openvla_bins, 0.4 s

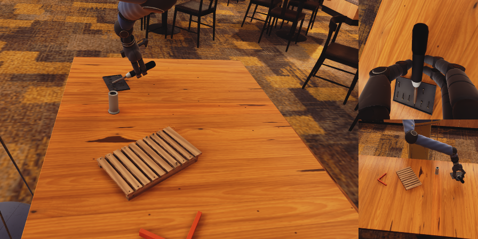R -197 -241 1390, 11 49 87, 48 74 -48, 23, tips 0 -24 176, 15 22 177, -15 21 178. Base. Camera 708, 10 -81 -58

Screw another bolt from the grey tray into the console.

126 129 128 128 128 128 13 128 128 128 128 128 128 128 128 128 128 128 128
